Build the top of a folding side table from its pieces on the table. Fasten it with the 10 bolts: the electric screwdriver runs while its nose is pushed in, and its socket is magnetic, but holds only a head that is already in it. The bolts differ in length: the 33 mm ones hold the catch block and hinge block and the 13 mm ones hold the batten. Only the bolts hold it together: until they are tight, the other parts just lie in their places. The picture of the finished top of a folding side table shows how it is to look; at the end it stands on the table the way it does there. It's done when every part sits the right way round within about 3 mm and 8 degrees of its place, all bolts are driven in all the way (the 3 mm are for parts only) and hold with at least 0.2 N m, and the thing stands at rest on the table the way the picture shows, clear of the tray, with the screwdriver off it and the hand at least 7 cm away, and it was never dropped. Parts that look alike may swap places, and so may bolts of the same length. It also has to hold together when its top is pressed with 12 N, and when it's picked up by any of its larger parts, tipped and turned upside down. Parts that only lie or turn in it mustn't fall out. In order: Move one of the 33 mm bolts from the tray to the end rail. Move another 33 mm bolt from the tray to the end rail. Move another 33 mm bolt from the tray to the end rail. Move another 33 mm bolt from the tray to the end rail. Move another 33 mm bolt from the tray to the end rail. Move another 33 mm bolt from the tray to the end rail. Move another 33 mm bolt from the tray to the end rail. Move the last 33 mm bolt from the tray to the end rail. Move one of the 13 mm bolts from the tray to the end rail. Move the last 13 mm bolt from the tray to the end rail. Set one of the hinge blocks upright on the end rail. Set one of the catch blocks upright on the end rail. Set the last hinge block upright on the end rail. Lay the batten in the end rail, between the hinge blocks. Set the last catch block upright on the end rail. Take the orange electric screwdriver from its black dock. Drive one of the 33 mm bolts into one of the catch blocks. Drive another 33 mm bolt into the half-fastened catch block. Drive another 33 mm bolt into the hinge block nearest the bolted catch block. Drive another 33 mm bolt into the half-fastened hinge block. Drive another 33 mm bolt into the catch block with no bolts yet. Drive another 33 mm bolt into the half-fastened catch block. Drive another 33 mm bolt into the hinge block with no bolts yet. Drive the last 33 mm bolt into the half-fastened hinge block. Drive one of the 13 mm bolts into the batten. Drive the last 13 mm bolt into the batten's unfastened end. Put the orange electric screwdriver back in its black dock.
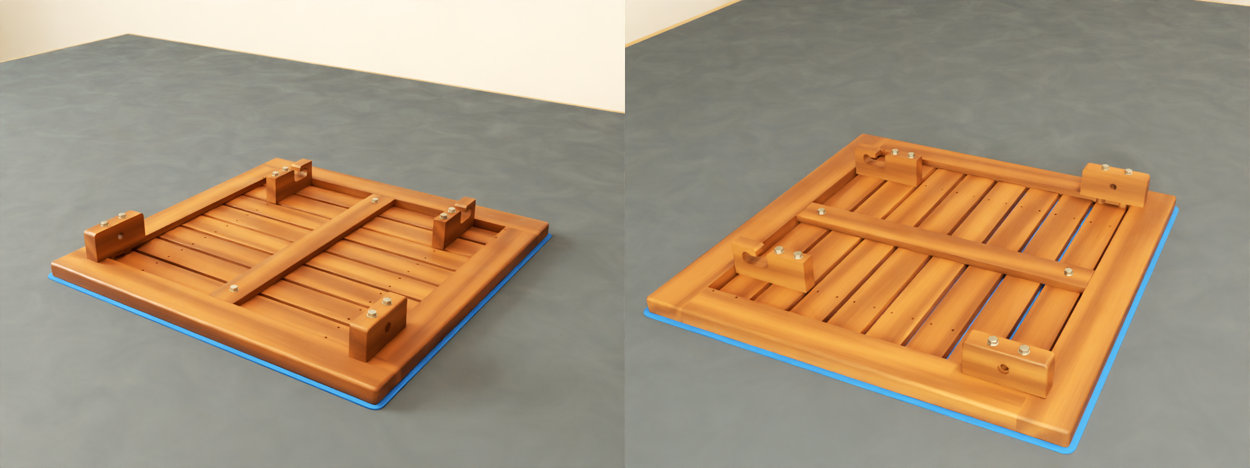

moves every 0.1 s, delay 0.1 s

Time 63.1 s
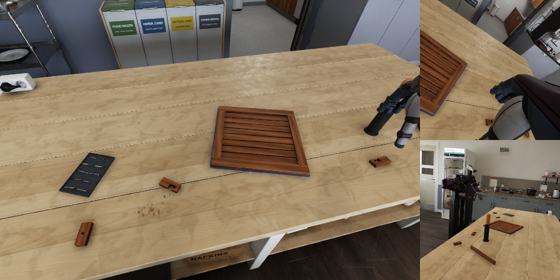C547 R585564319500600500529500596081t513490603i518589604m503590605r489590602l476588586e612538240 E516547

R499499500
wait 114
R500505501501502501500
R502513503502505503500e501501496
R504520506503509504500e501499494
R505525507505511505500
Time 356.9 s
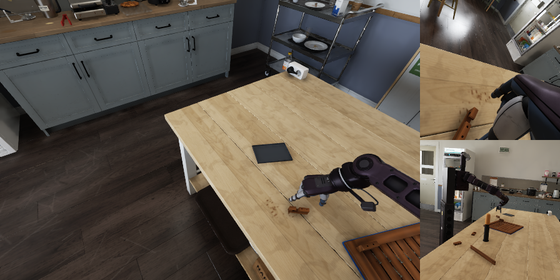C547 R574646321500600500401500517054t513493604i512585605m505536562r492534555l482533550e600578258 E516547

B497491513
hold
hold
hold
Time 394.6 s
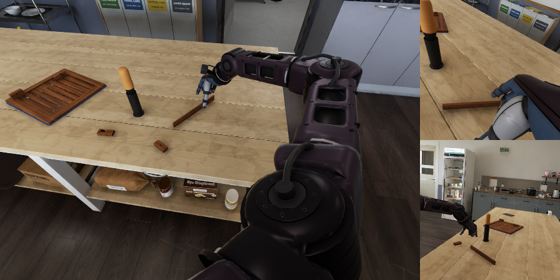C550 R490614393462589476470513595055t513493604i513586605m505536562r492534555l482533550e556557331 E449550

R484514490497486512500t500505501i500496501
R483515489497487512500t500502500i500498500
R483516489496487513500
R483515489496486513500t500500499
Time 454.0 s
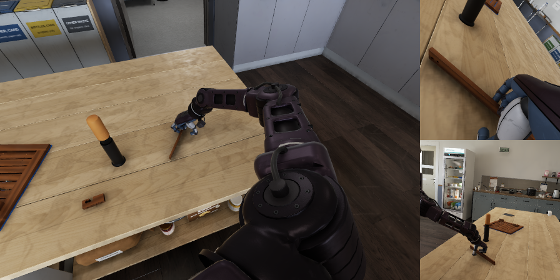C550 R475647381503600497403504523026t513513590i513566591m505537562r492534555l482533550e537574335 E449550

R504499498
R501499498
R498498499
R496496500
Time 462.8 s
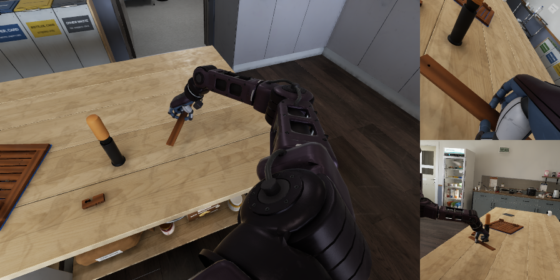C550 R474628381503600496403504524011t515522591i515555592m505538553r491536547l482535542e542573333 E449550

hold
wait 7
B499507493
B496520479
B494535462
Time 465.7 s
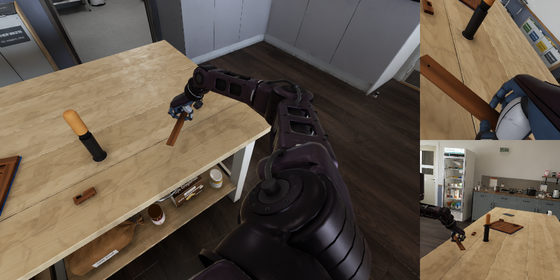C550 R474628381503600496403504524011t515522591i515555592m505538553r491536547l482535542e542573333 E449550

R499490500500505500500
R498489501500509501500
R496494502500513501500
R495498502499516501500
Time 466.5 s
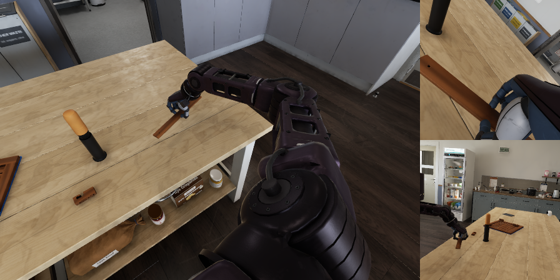C550 R471625383499600494418502557011t515522591i515555592m505538553r491536547l482535542e543572333 E449550

R494500502499519501500
R494500502499519501500
R495500502499519501500
R495501502499519501500t500510495
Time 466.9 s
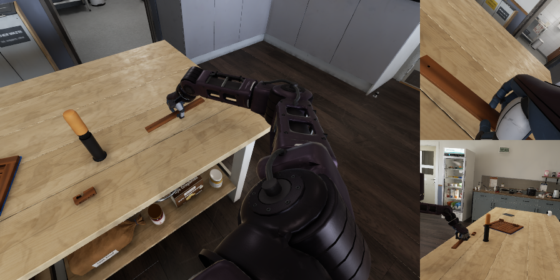C550 R468625385496600494437502578011t515522591i515555592m505538553r491536547l482535542e542573334 E449550

R495501503499519501500
R494501503500519501500
R494502502500519501500t500510496
R495502502499519501500
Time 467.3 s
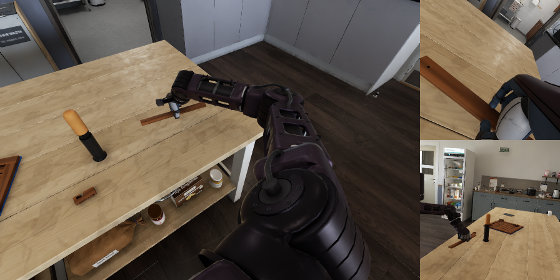C550 R466626386492600495461502592011t514522591i515555592m505538553r491536547l482535542e538575334 E449550

R495502502499519501500
R495506501500518500500
R495512501500516500500
R496519501500513500500
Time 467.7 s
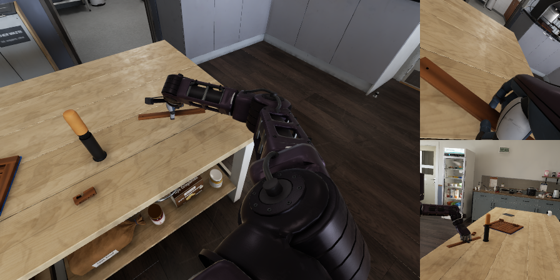C550 R464628387490599496488503599011t514522591i515555592m505538553r491536547l482535542e532579334 E449550

R498527500500508500500e489510497
R499529499
R499523499
R500515499
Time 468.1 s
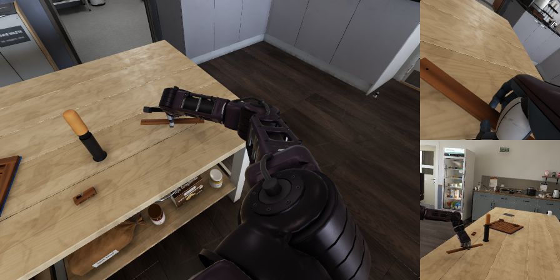C550 R463640388489599496497503600011t514522591i515555592m505538553r491536547l482535542e527584332 E449550

R500506499
hold
hold
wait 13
R500501499
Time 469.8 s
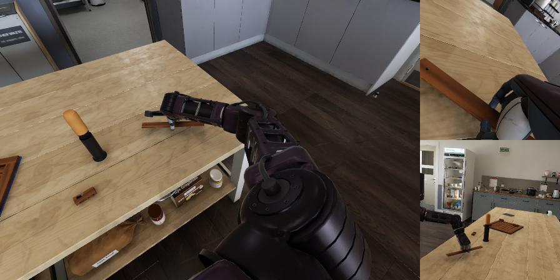C550 R463642388489599497497503600011t514522591i515555592m505538553r491536547l482535542e526585332 E449550

R500511499499500501500
R501521500498500503500
R501519500
R500509499
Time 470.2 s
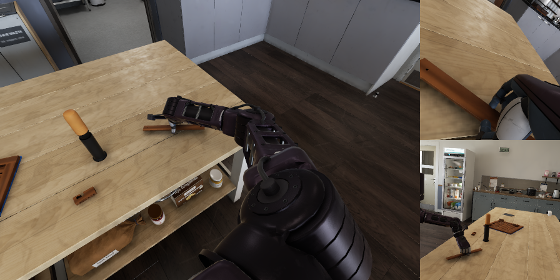C550 R463648388487599495497505600011t514522591i515555592m505538553r491536547l482535542e525587331 E449550

R500503498
R500502499
R500502499
Rt500508497i501492496
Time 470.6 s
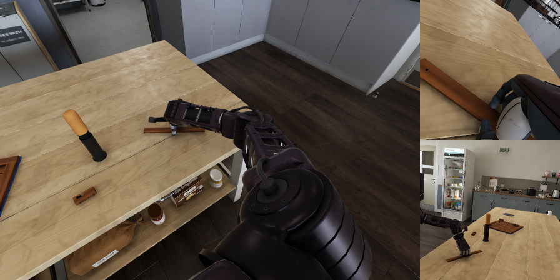C550 R463650388486599495497505600011t514522591i515555592m505538553r491536547l482535542e524589330 E449550

Rt500503499i500497499
Rt500499500i500501500
Rt500497500i500503500
Rt500496500i500504500
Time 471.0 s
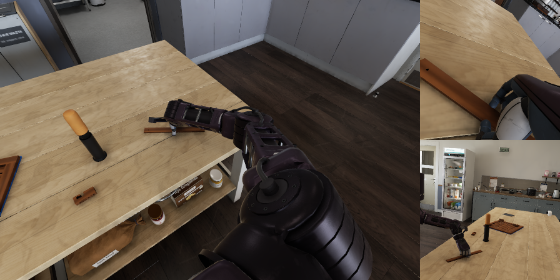C550 R463650388486599495497505600012t514522591i514556592m505538553r491536547l482535542e524589330 E449550

hold
Rt499496500i499505500m500499503r500500501l500499502
Rt499495500i499506500m500500505r500499503
R500498500m500500505r500498506l501498505
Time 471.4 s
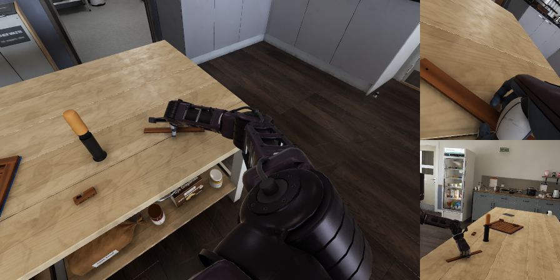C550 R463651388486599495497505600019t513517591i514561592m505537555r491536547l482535543e524589330 E449550

Ri499504500m500500505r500500504l500499503
Ri500502500m500499504r500500502
Rm500499503r500500502l500500501
Ri500499500m500500502
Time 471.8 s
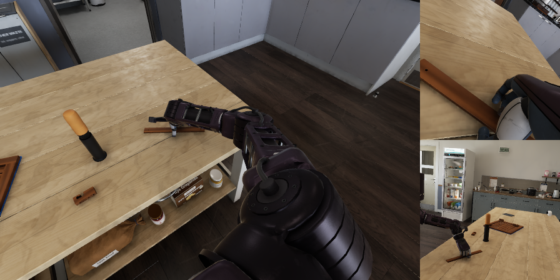C550 R463650388486599495497505600025t513514591i513565592m505536561r491534552l481533547e524589330 E449550

Ri500499500l500500501
Rr500500502l500500501
Rl500500501
Rl501499502
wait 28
R500497499
R500491499
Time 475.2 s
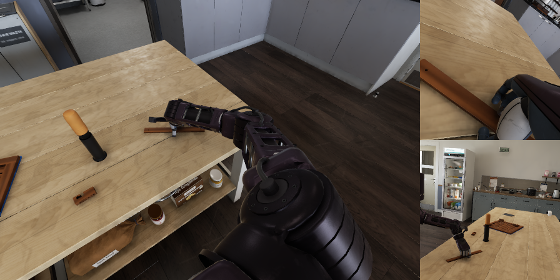C550 R463650388486599495497505600024t513514591i513565592m505537562r491534555l482532550e524589330 E449550

R501484499
R501481499
R500478499
R500472499
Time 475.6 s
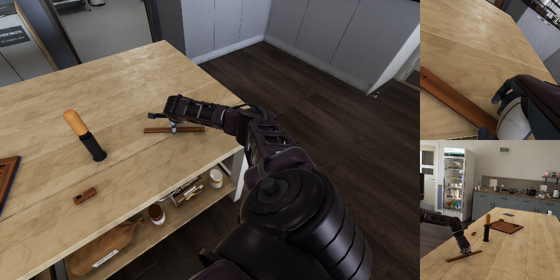C550 R463645388486599495497505600024t513514591i513565592m505537562r491534555l482532550e526587331 E449550

R500468498500497500500
R501469495501492500500
R501475492502487499500
R502485491502483499500
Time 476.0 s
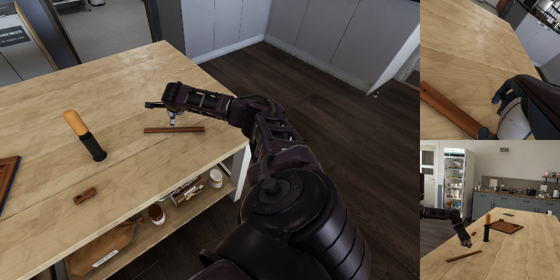C550 R463633387487599495492504600024t513514591i513565592m505537562r491534555l482532550e530582333 E449550

R502494490501481500500e516489501
R502497489501481500500
R502497489502482500500
R502498490502482499500
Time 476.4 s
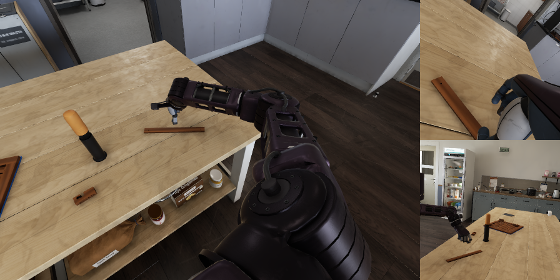C550 R464629384489599494466502594024t513514591i513565592m505537562r491534555l482532550e537577333 E449550

R502497490502481499500
R501497490501481500500
R501497489501481500500
R501497490502482500500
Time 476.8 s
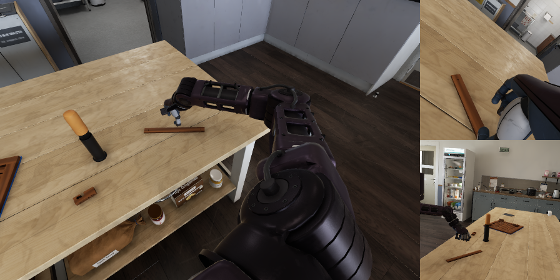C550 R465628380492599494442500581024t513514591i513565592m505537562r491534555l482532550e542575333 E449550

R501498490502482500500
R502498490502481499500
R502498489501481499500
R502498489501481499500
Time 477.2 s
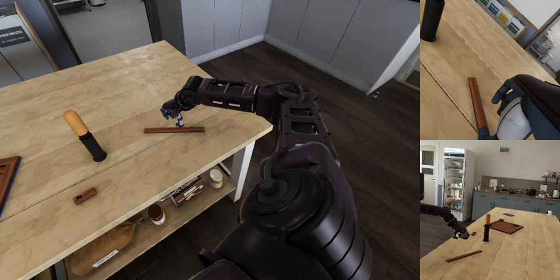C550 R466627376494600495422498562024t513514591i513565592m505537562r491534555l482532550e545572333 E449550

R502498490502482500500
R501499489502482500500
R501499489502481499500
R502500489502481499500
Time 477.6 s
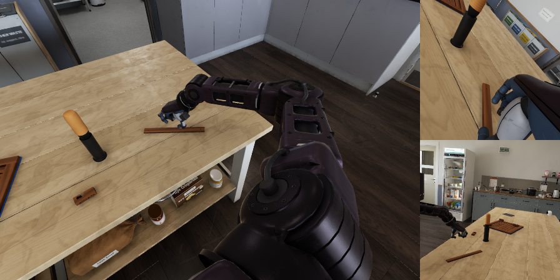C550 R467627372496600496408497539024t513514591i513565592m505537562r491534555l482532550e546571333 E449550

R502500489501481500500
R502501489501481500500
R501501490502481499500
R501502490502481499500
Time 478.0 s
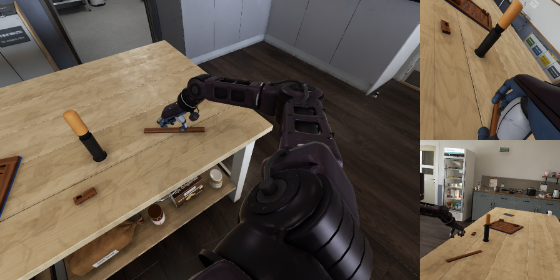C550 R467627367497600498401498511024t513514591i513565592m505537562r491534555l482532550e546572332 E449550

R502501490502482499500i500501500
R502501489502482499500
R502502489502481499500
R501502490502481499500
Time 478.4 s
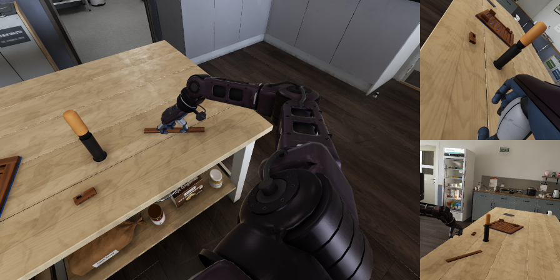C550 R468628363499600500401499484025t513514591i513565592m505537562r491534555l482532550e545573333 E449550

R501501490502482499500
R502501490502482500500
R502501490501481500500e494500502
R502501490501481499500
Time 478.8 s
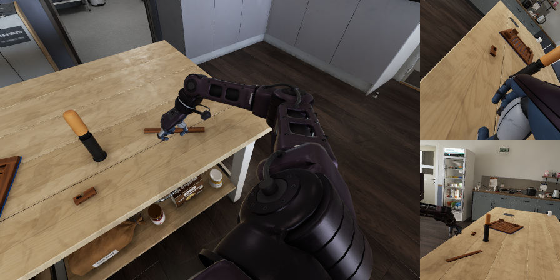C550 R469629360499600503409501457025t513514591i513565592m505537562r491534555l482532550e542575333 E449550

R502501490502483499500t500499500
R502502490502485499500
R502501492501487499500
R501501494501490499500
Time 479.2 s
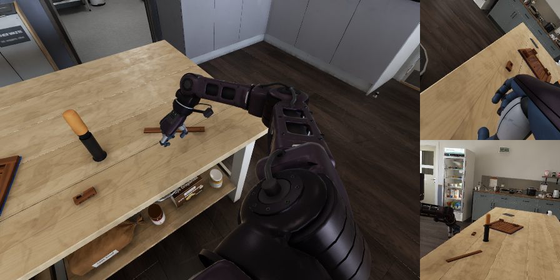C550 R470629356499600505423503436025t513513591i513565592m505537562r491534555l482532550e540575334 E449550

R500501496501493500500
R500500497e498497501
hold
hold
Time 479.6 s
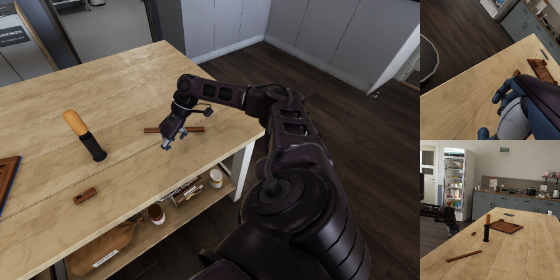C550 R470630354499600506431503427026t513513591i513565592m505537562r491534555l482532550e539575334 E449550

hold
hold
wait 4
B499498502
B497493507
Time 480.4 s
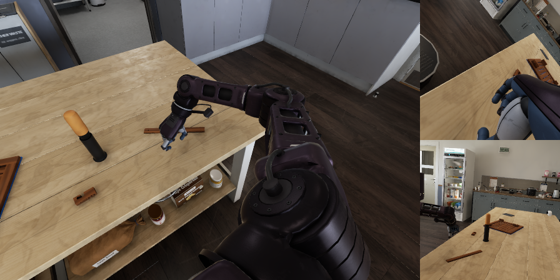C550 R470630354499600506431503428026t513513591i513565592m505537562r491534555l482532550e539575334 E449550

B495486513
B493479519
B491472525
B489466531
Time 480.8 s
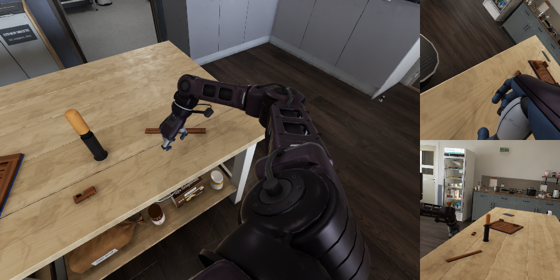C550 R471630355499600506431504428026t513513591i513565592m505537562r491534555l482532550e539575334 E449550

B487461536
B486456540
B484451545
B483448549
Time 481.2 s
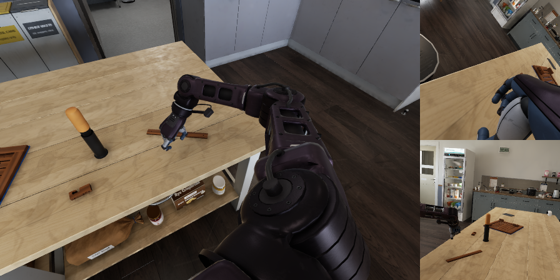C550 R471630355499600506431504428026t513513591i513565592m505537562r491534555l482532550e539575334 E449550

B482444552
B482441554
B481438556
B481438557
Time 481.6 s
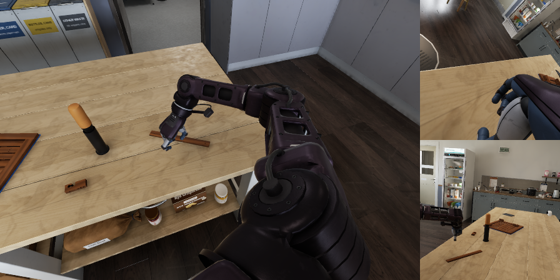C550 R470630355499600506431504428026t513513591i513565592m505537562r491534555l482532550e539575334 E449550

B481437558
B481438557
B481438557
B482441555
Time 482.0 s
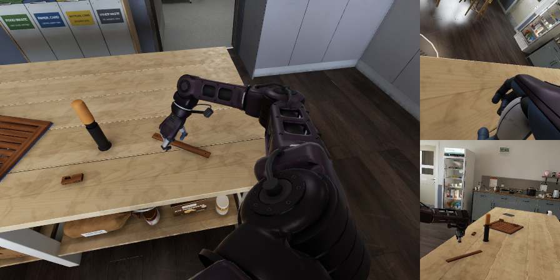C550 R470630354499600506431504428026t513513591i513565592m505537562r491534555l482532550e539575334 E449550

B482443552
B483446549
B484450546
B486455542
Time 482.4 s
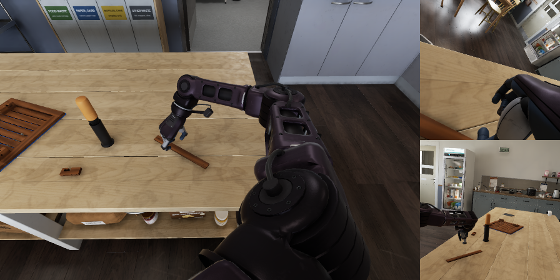C550 R470630354499600506431503428026t513513591i513565592m505537562r491534555l482532550e538575334 E449550

B487460537
B489466531
B490472526
B492478520
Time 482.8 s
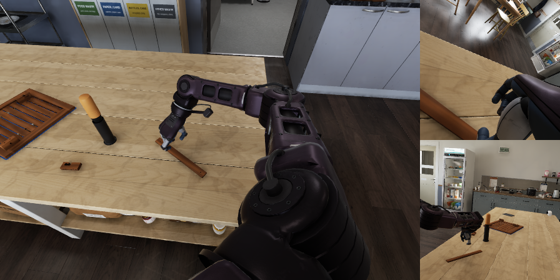C550 R470630354499600506431503428026t513513591i513565592m505537562r491534555l482532550e538575334 E449550

B494485515
B497491508
hold
hold
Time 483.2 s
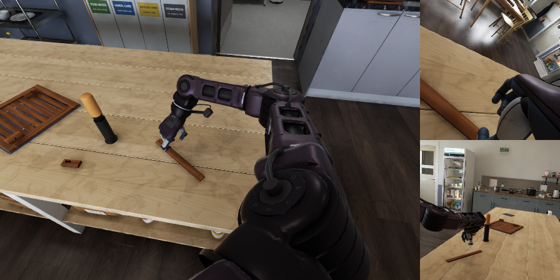C550 R470630354499600506431503428026t513513591i513565592m505537562r491534555l482532550e538575334 E449550

hold
hold
hold
hold
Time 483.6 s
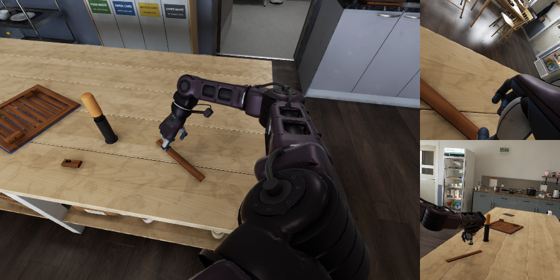C550 R470630354499600506431504428026t513513591i513565592m505537562r491534555l482532550e539575334 E449550

hold
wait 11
R500502499t500501499i500499499
R500512498i500499500
R500523497i500499500
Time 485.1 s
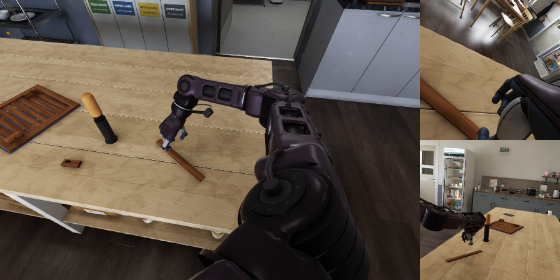C550 R470631354499600506431503428025t513513591i513565591m505537562r491534555l482532550e538575334 E449550

R500530496t500503500i500497500m500500499r500500499l500501499
R500532496t501506499i501493498m500500497r500500497l500500498
R500526497t501509498i502491497
R500520497t501509498i501492497m500500497r500500498l501500498
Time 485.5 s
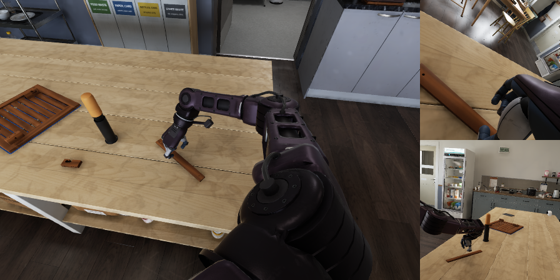C550 R470643353499600506431503428020t513516590i514561591m505537561r491534554l482533549e536580332 E449550

R500513498t500496501i499505502m500500503r500500502l500500501
R500509498r500499502
R500507499r500500502l500500502
R500506499t500498501r500500501
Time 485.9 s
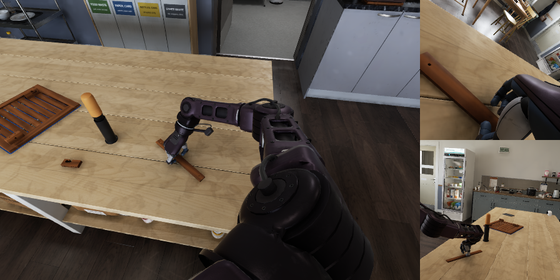C550 R471649353499600506431503428018t514518590i514561591m505537562r491534554l482533549e535583331 E449550

Rr500500501
R499500499
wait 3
R500500499
R500501499
hold
R500501499t500505500i500496501
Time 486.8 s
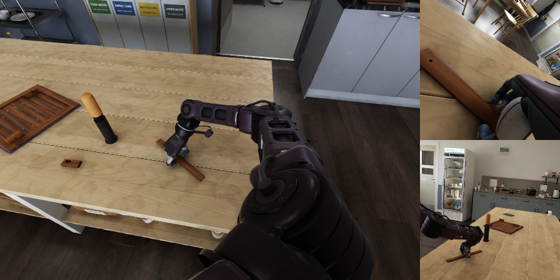C550 R470651353499600506431503428021t514516591i514562591m505537563r492534555l482533550e534584331 E449550

hold
Ri500495501
Ri501495500
Rt501502500i501495500
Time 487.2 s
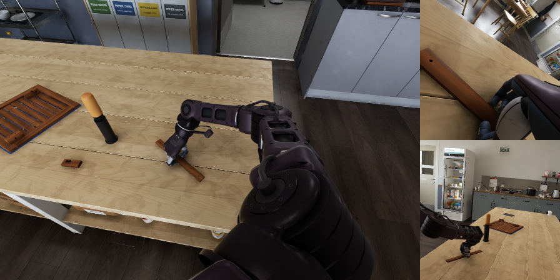C550 R470651353498600506431503428014t514521591i514558592m505537563r492534555l482533550e534584331 E449550

Ri501495500
Rt500499500i500499500
R500502500t500502499i500497499m500500499r500500499
Rt500507497i501494497m500500497r500500497l500500498
Rt501510496i502491496
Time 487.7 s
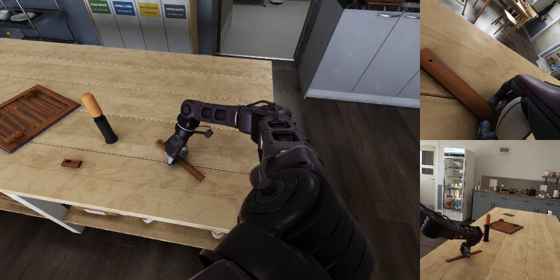C550 R470651353499600506431503428012t514521591i515555591m505537562r492534555l482533550e534585331 E449550

Rm500500497l501500498
Rt500510497i501490497m500500497r500500498l501501498
R501501499r500500498
Rm500500497r500500498l500500498
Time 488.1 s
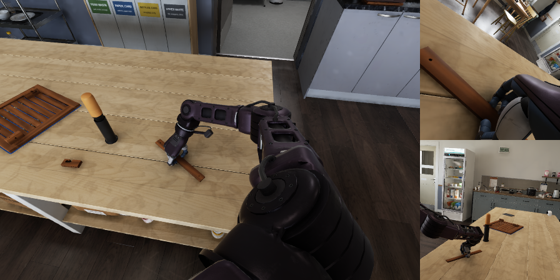C550 R470651353498600506431503428011t515522590i515555591m505537558r492534552l483533547e534585331 E449550

Rt501510496i502490496r500500498l500500498
Rm500500498r500500498
Rm500500498r500501498l500501498
Rm500500498r500501498
hold
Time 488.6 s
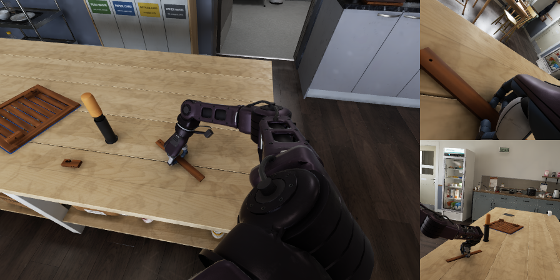C550 R470651353498600506431503428011t514522591i515555591m505537554r492534549l482534544e534585331 E449550

Rm500501499r500501499l500501499
Rm500501499
Rr500501499e498524487
hold
R502502499r500501499
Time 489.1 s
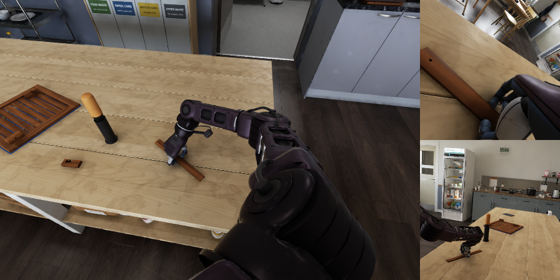C550 R470651353498600506431503428011t514522591i515555591m505538553r492535547l482535543e534588329 E449550

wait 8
R501500499
R501497499e502495503
R500495499
R500492500e502492504
